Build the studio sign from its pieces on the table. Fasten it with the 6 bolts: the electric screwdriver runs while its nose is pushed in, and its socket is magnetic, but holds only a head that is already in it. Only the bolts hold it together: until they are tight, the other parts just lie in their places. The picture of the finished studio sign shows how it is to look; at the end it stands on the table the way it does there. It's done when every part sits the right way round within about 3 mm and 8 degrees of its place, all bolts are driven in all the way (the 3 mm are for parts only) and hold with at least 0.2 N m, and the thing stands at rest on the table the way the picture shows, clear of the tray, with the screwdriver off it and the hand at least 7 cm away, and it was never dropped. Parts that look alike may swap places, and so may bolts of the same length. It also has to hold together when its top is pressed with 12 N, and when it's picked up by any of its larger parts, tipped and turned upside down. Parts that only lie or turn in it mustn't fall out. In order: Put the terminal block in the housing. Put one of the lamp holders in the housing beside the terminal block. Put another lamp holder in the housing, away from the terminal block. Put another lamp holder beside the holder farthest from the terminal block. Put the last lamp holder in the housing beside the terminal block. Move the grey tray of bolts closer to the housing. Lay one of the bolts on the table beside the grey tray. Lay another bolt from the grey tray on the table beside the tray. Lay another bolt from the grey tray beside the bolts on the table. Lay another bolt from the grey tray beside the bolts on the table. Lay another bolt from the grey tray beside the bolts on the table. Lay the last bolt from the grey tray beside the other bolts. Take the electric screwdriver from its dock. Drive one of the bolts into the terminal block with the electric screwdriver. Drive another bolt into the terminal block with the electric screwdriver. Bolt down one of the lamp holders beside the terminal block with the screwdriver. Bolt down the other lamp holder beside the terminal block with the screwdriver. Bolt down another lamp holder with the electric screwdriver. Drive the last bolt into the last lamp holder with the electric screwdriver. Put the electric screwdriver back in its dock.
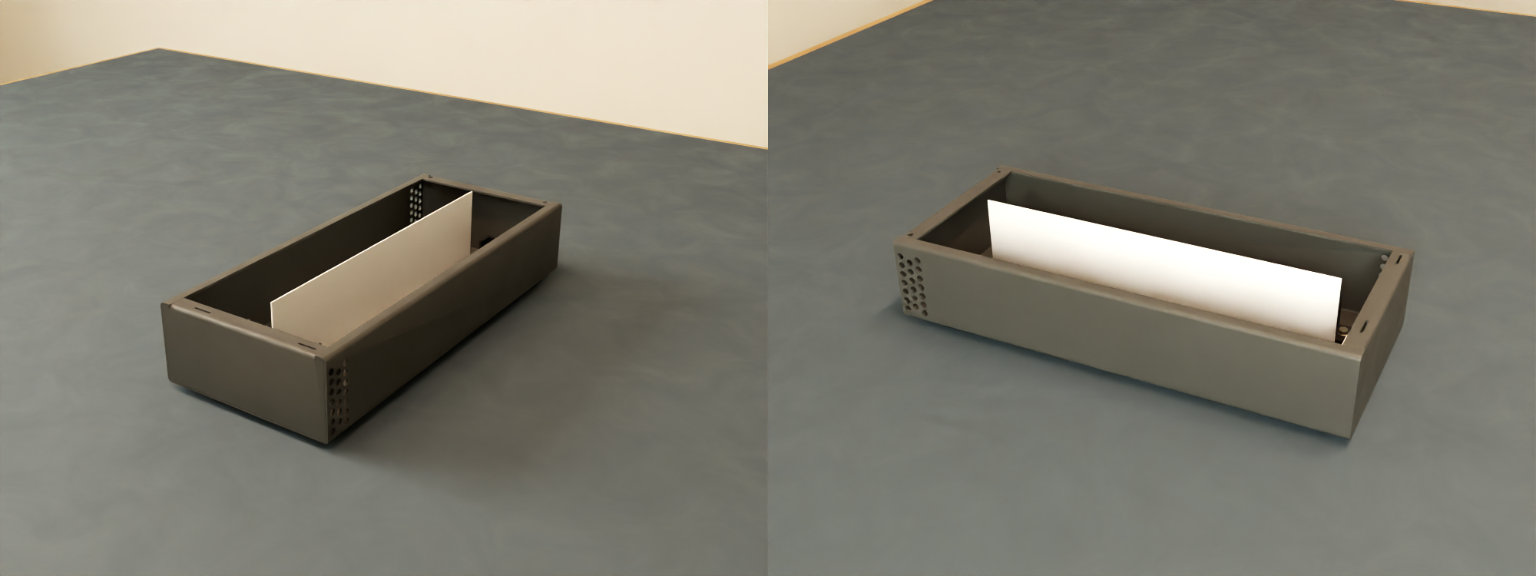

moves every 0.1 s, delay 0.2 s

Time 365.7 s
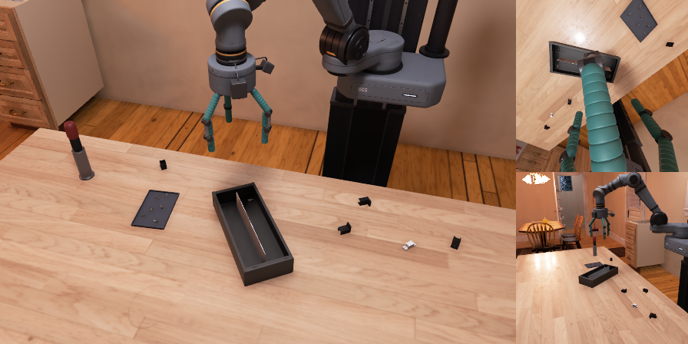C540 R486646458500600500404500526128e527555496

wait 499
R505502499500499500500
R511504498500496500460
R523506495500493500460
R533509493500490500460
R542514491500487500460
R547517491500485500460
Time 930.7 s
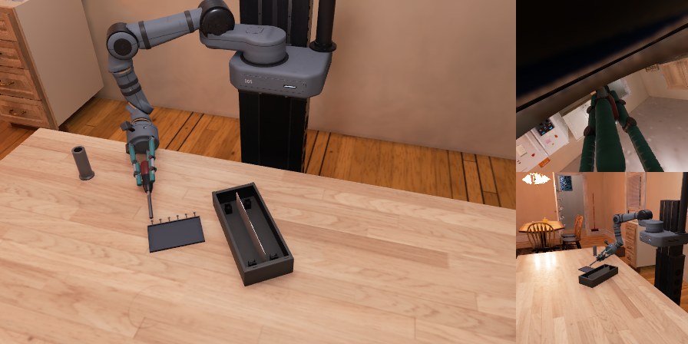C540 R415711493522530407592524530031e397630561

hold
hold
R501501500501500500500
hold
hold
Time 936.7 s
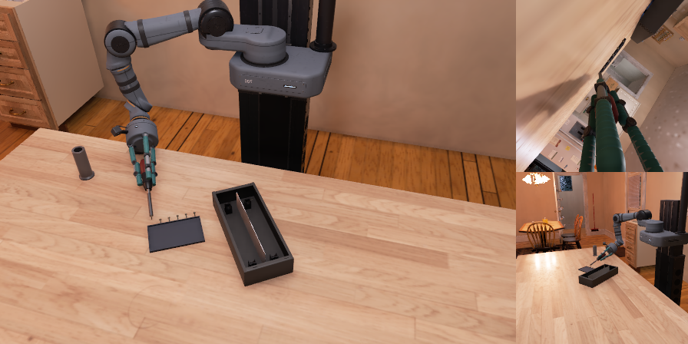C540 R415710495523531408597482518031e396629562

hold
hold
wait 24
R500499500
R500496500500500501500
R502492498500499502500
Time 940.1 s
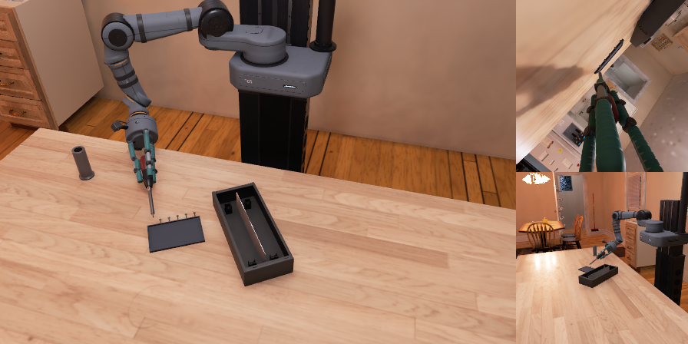C540 R417705492525535410597491523031e396620558

R533469466503474529500e540439455
R535470465502472529500
R537470465501470528500
R537472465499469528500
R536475466498469527500
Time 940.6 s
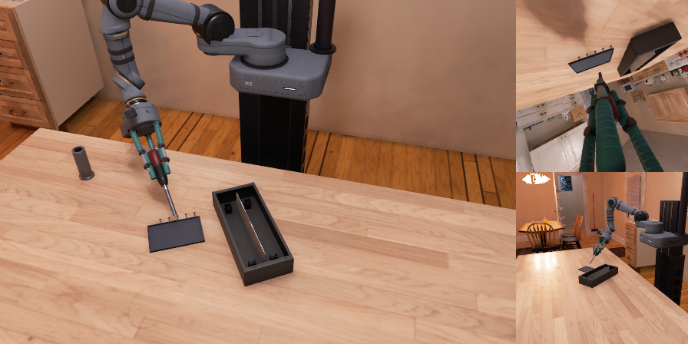C540 R435687474538560429566536566031e419582531

R536477466498469525500
R537479467499468524500
R539481467499468524500
R540482468498468523500e543481476
R541484469499468522500
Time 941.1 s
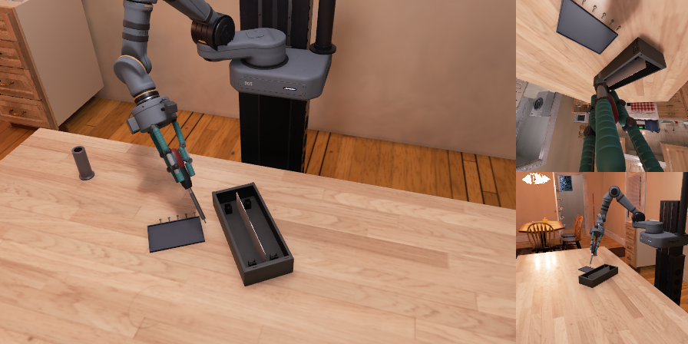C540 R453675458540577450504553585031e440568520

R541487468500469521500
R543489466501469520500
R546489465501469519500
R547491466502470518500
R547493468504470518500
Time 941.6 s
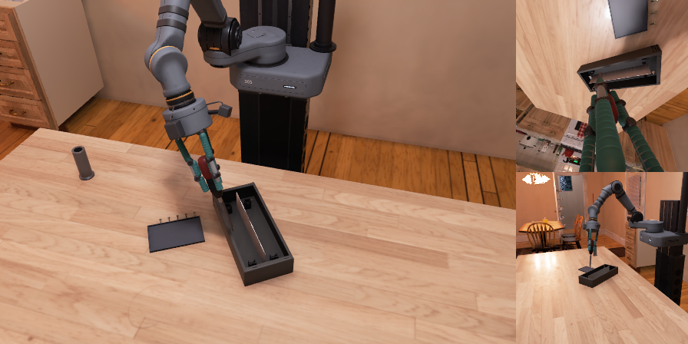C540 R475668441529592472436540566031e464562505

R545495469505471516500
R544497471506472514500
R538504476506475512500
R530512481505480509500
R519520488503487505500
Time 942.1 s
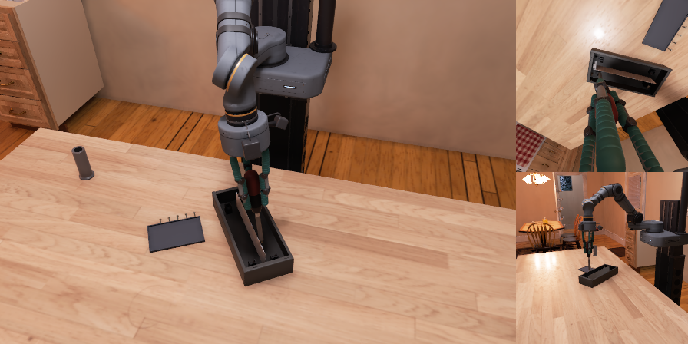C540 R502664422508599493402509517031e494572481

R509525493502493503500
R502525497
R500521499
R499515501
R499508501
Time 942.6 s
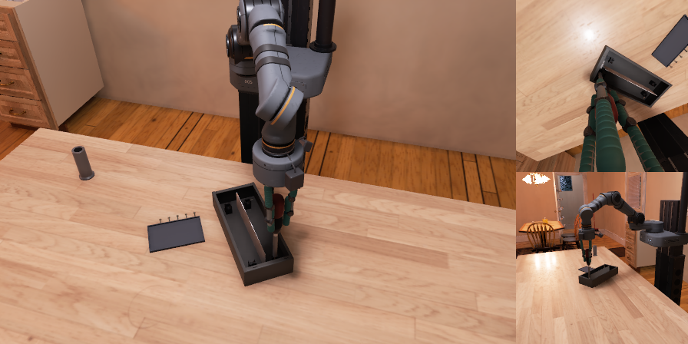C540 R509676417500600499400500500031e501582472

hold
hold
R500499500
hold
hold
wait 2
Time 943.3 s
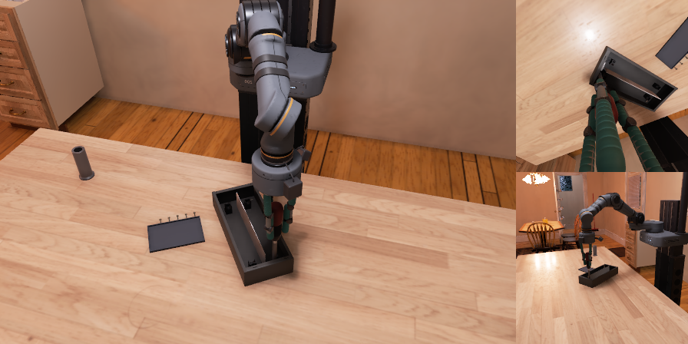C540 R509679417500600499400500500031e501583472

hold
hold
hold
hold
hold
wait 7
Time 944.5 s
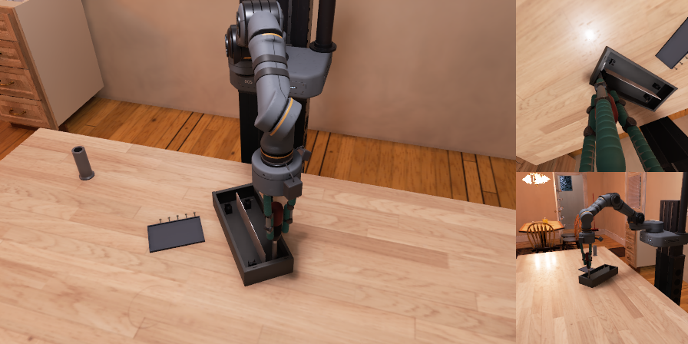C540 R509679417500600499400500500031e501583472

hold
hold
hold
hold
hold
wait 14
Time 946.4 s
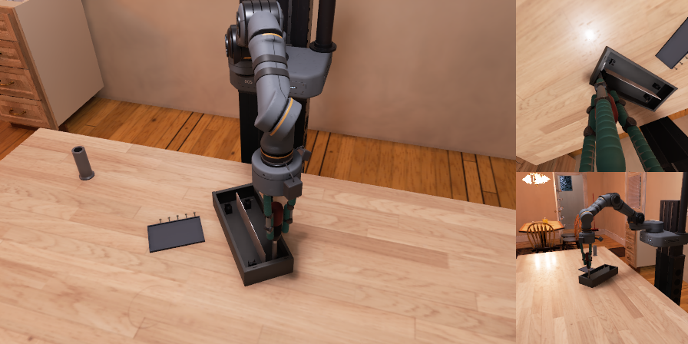C540 R509679417500600499400500500031e501583472

hold
R500500500
R500501500
R500502500
R500504500
R500505500
R500505500
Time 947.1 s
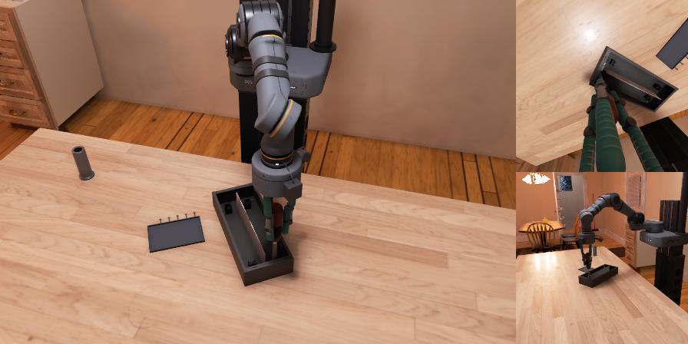C540 R509681417500600499400500500031e501584472

R500504500
R500504500
R500503501
R500503501
R500503500
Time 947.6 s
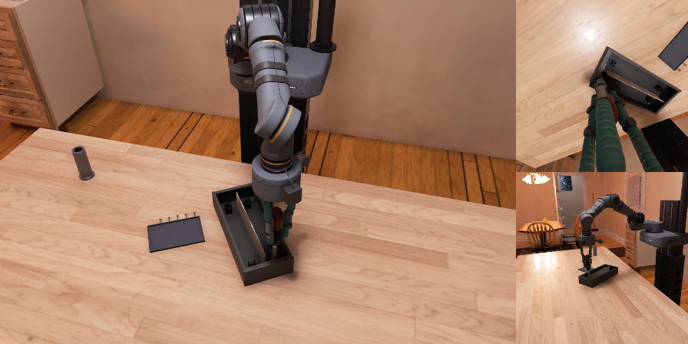C540 R509683417500600499400500500031e501585471

R500503500
R500499500
hold
hold
hold
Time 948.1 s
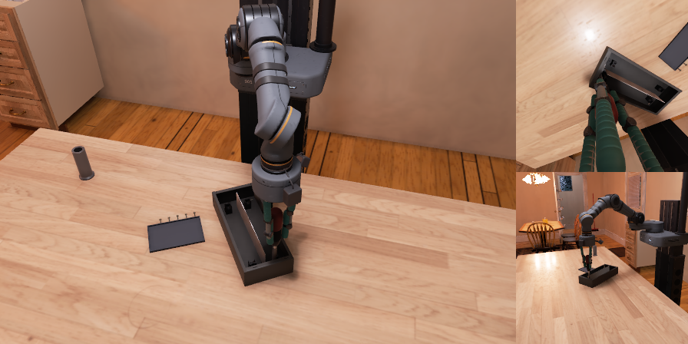C540 R509684417500600499400500500031e501585471

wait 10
R500500500
R499501500
hold
R498501499
R498501499
R498501499
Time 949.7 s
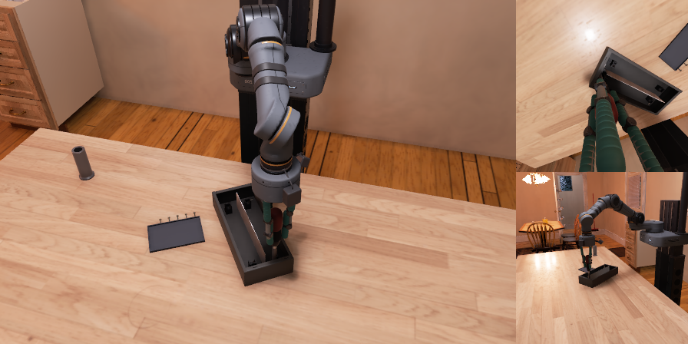C540 R509684417501600499400501500031e500586471

hold
R500498500
R501498500
R502499501
hold
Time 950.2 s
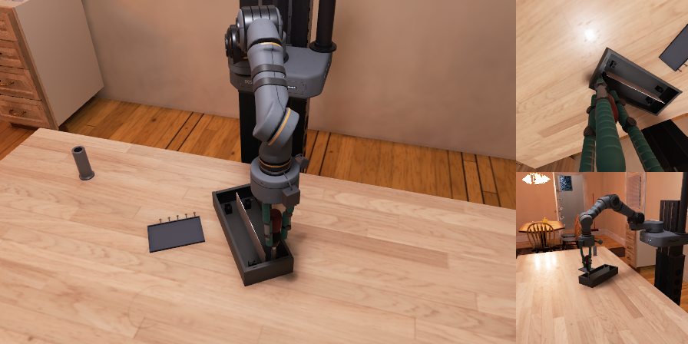C540 R508684416501600499400501500031e500586471

hold
hold
hold
hold
hold
hold
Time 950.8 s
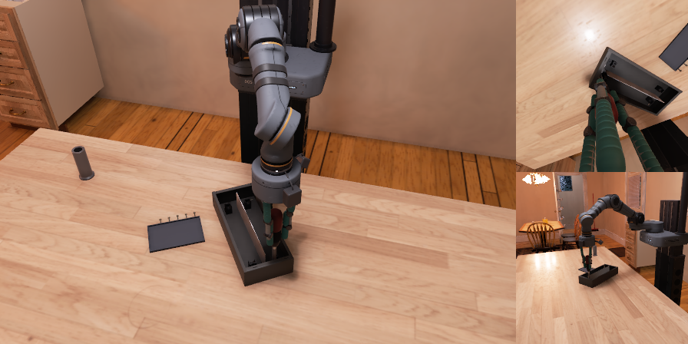C540 R509684417500600499400500500031e501586471

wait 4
R500499500
hold
R500500499
R500502500
R500503500
R500503501
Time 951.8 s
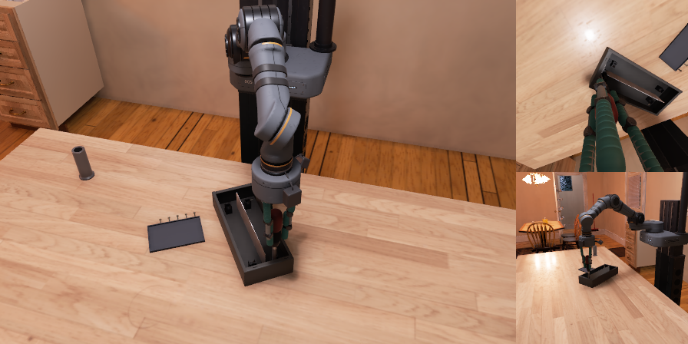C540 R509684416500600499400500500031e501586470

R500502500
R500499500
hold
hold
hold
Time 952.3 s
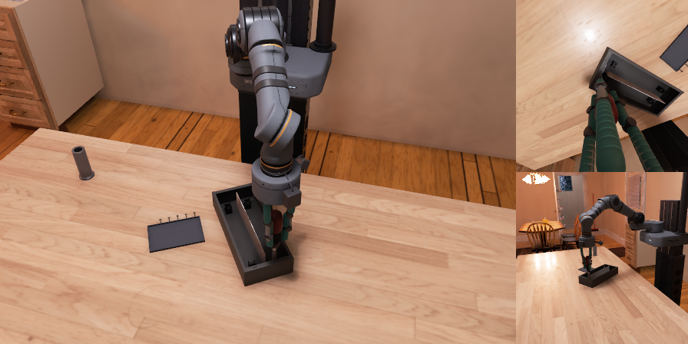C540 R509685416500600499400500500031e501586470

hold
hold
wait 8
R500501500
R500504500
R500506500
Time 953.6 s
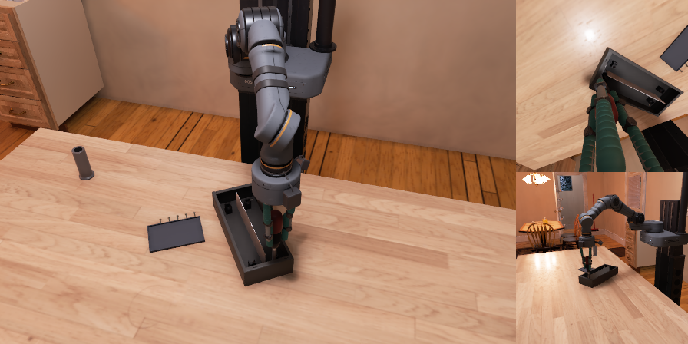C540 R509685416500600499400500500031e501586470

R500506500
R500505500
R500505500
hold
R500505500
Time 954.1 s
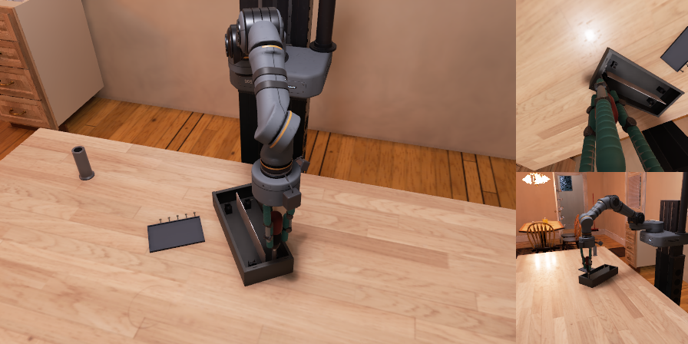C540 R509686416500600498400500500031e501587470

R500506500
hold
hold
hold
hold
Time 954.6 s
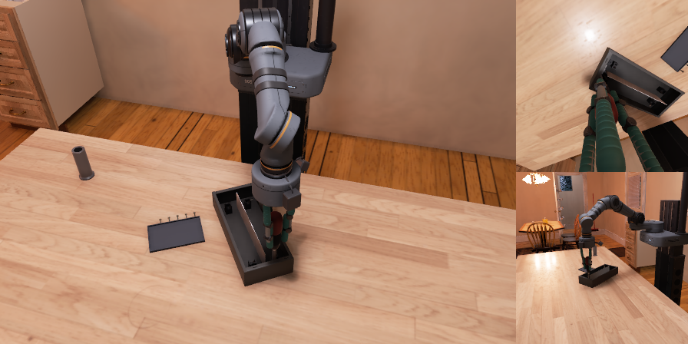C540 R509686416500600498400500500031e501587470

R500506501
hold
hold
hold
R500506499
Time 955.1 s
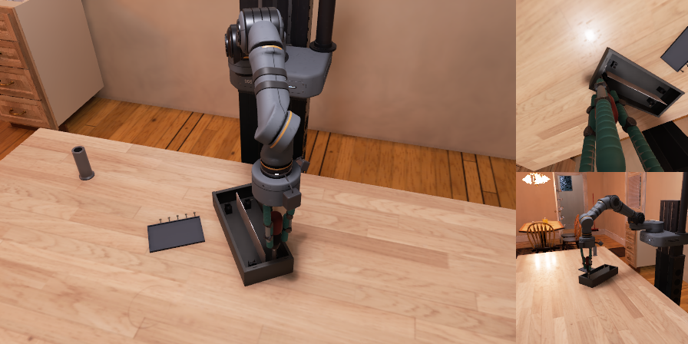C540 R509686417500600498400500500031e501587470

hold
hold
R501506500
hold
hold
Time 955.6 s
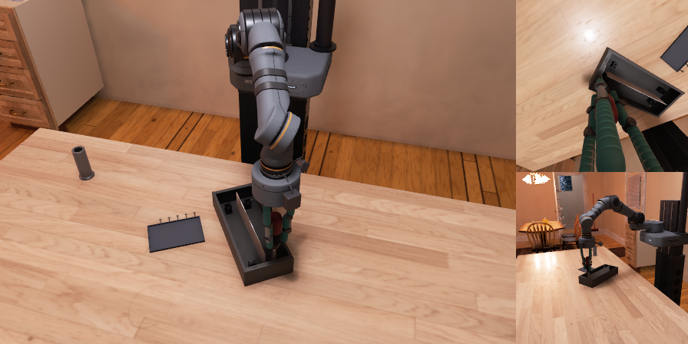C540 R509687417500600499400500500031e501587470

hold
hold
R500506500
hold
hold
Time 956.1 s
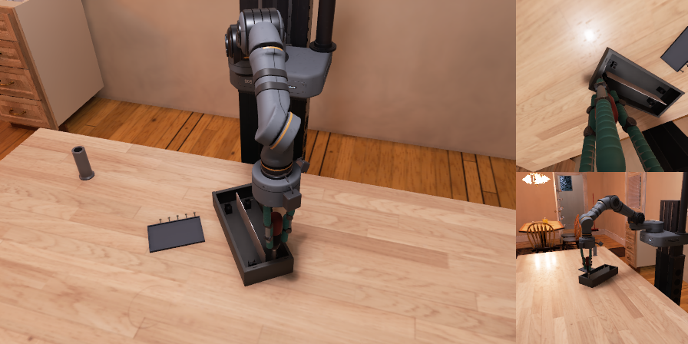C540 R509687417500600499400500500031e501587470

hold
hold
R501506499
hold
hold
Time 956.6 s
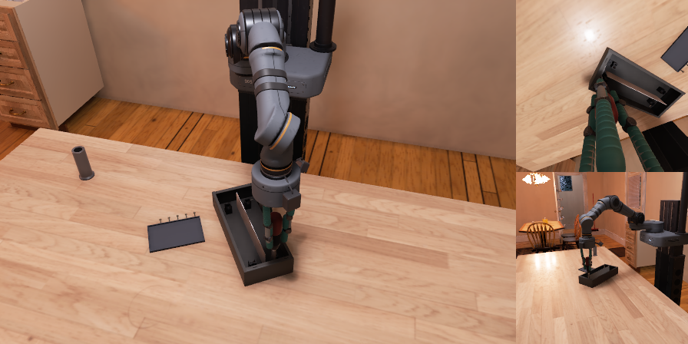C540 R509687417500600499400500500031e501587470

hold
hold
hold
hold
hold
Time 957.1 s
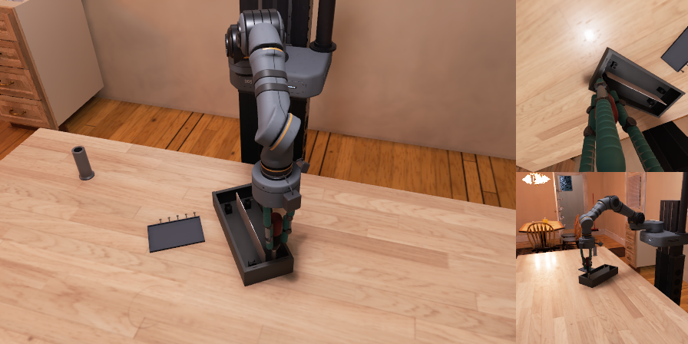C540 R509687417500600499400500500031e501588470

Re508494497
hold
R501505500
hold
R500506500
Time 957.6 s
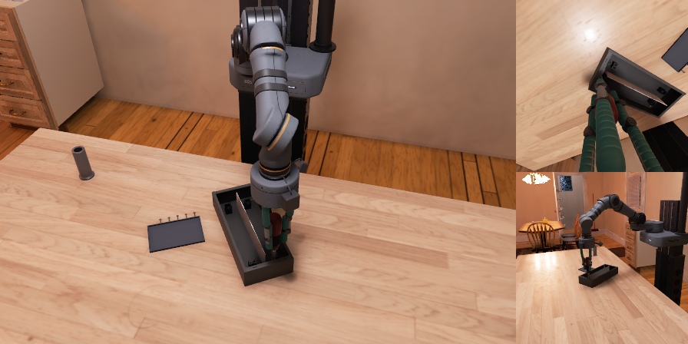C540 R508687417500600499400501501031e503586469

hold
hold
hold
R500507499
hold
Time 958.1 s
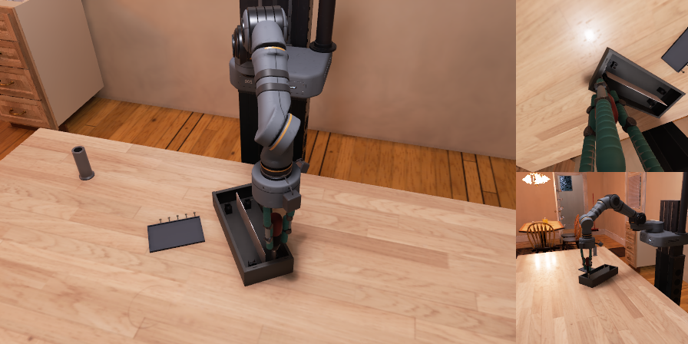C540 R509687417500600499400500500031e503586469

hold
hold
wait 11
R501506500
R500505500
R500501499
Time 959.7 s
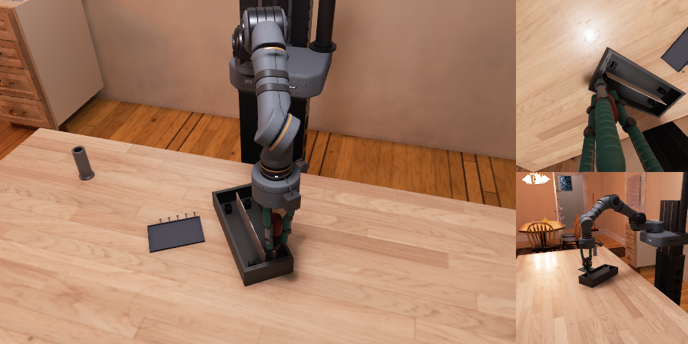C540 R509687417500600499400500501031e503586469

R500496499
R500490499
R500484500
R500478500
R500479500
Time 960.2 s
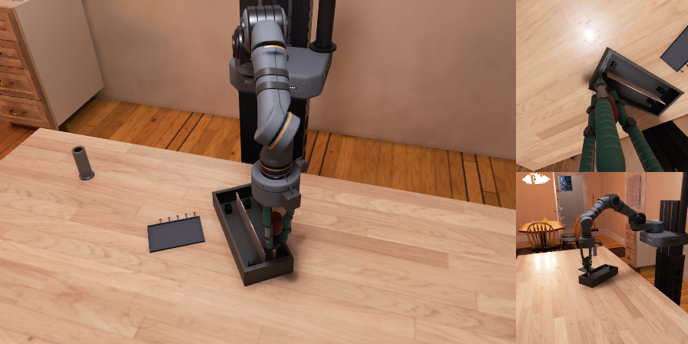C540 R509685416500600499400500500031e503584470

R500485499
R500491500
hold
R500498501
R500499500
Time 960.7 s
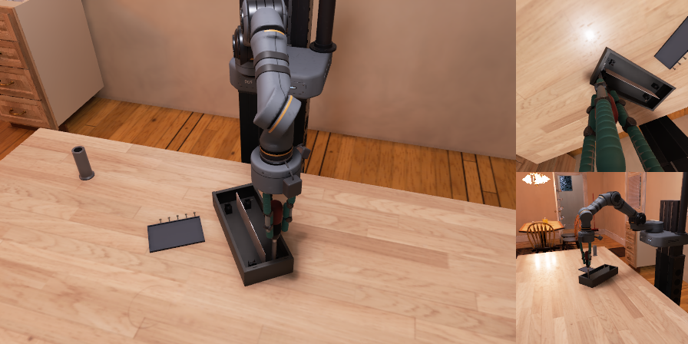C540 R509677416500600499400500500031e503581472

hold
hold
hold
hold
hold
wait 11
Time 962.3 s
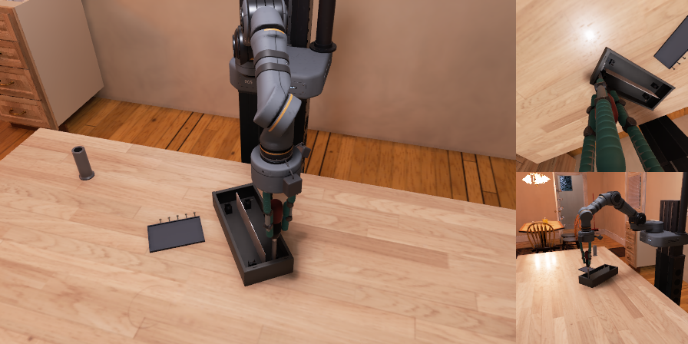C540 R509677416500600499400500500031e503581472

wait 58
R500496501
R500492501
R500485502
R499477503
R494474506498502498500
R487476511497505496500
R476482519495509493500
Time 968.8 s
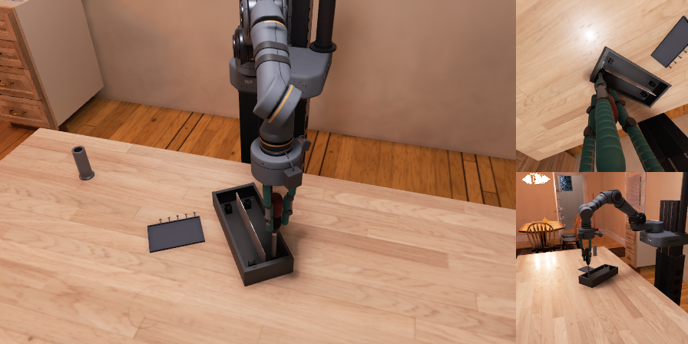C540 R508671417500600499400500500031e502578474

R466490526493512490500
R459498531492514488500
R456502532493516487500
R456505532493517486500
R458506533494517485500
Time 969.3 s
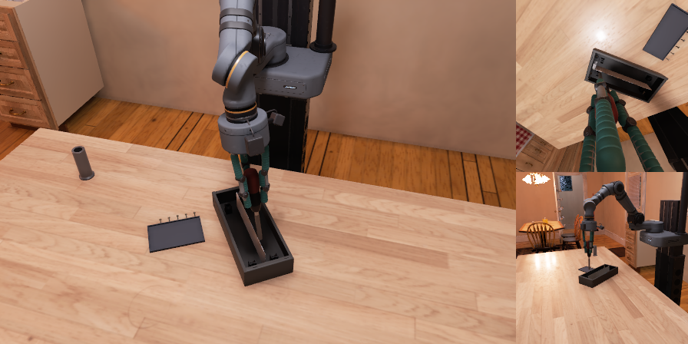C540 R492664429515598484404518519031e483562494

R458508535494517484500
R458510536494518484500
R458513536495518483500
R459515535496519483500
R459516533495520483500
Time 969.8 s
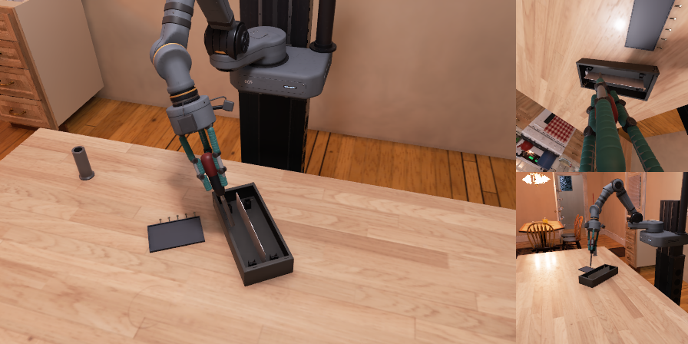C540 R472668445531589466421544543031e463559508

R459517533495520483500
R460517535495520483500
R462518537495520483500
R465521539494520483500
R468524539494521483500
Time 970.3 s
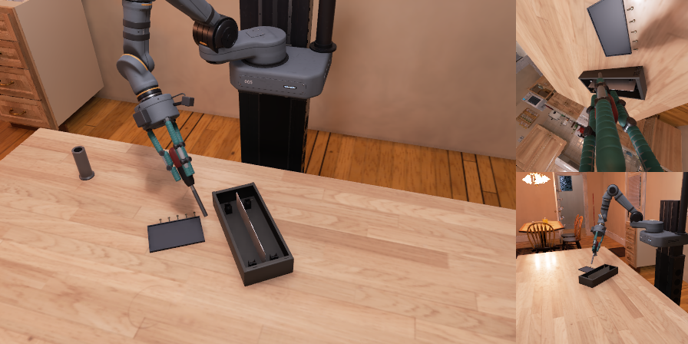C540 R448678466541571443463570561031e428571523

R469526539494520483500
R468528538493519483500
R469530537492519483500
R472531536492518483500
R476530531492515485500
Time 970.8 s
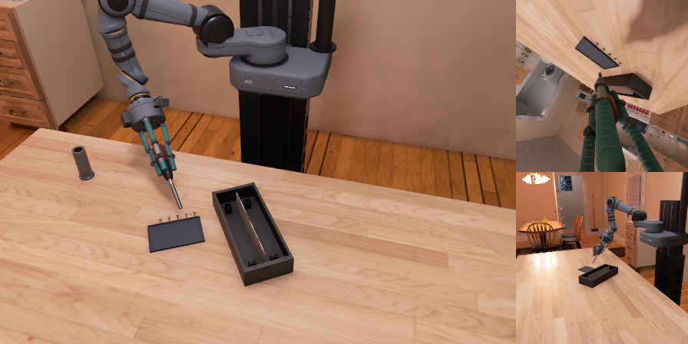C540 R430692486535549420510582556031e399600547

R481528524493512487500
R487524515495509491500
R492519506498506495500
R496514500500503498500
R499508497
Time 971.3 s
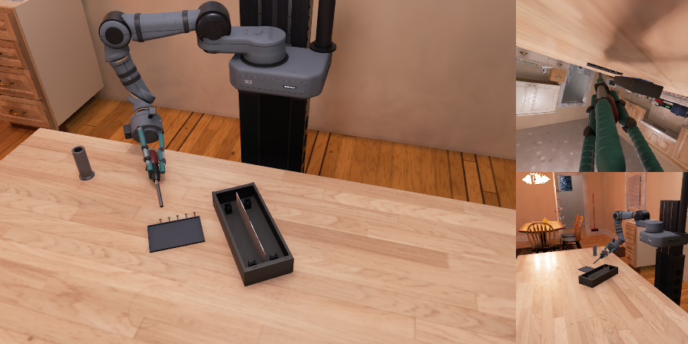C540 R420707499525530408541583538031e393627567

R501503497500501500500
R501501498
hold
hold
hold
